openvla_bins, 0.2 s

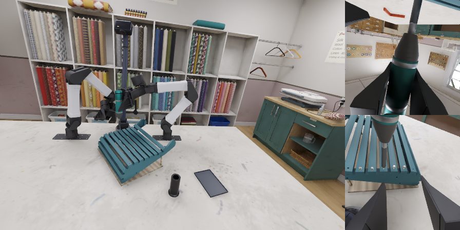R -376 25 938, 34 72 -60, -71 -22 -67, 62. L -305 -33 868, -65 44 -61, 75 29 -59, 37. Camera 556, 11 -92 -37

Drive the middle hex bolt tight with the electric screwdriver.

128 128 128 128 128 128 210 128 128 128 128 128 128 93
